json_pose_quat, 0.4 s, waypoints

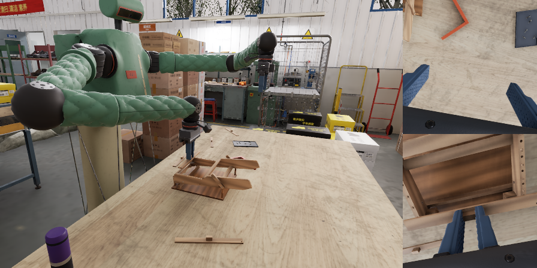R 574 -226 869, 0 0 -100, 0 -100 0, 17. L 805 99 1135, 0 0 -100, 0 100 0, 110. Camera 947 -1071 1248, -34 89 -29, 93 37 3
{"right": {"position": [0.574, -0.226, 0.869], "rotation": [0.000, -1.000, -0.001, 0.000], "gripper": 0.017}, "left": {"position": [0.805, 0.099, 1.135], "rotation": [0.001, 0.000, -1.000, -0.002], "gripper": 0.110}}

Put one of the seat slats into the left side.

{"right": {"position": [0.575, -0.222, 0.860], "rotation": [0.001, -1.000, -0.002, -0.001], "gripper": 0.000}, "left": {"position": [0.804, 0.099, 1.135]}}
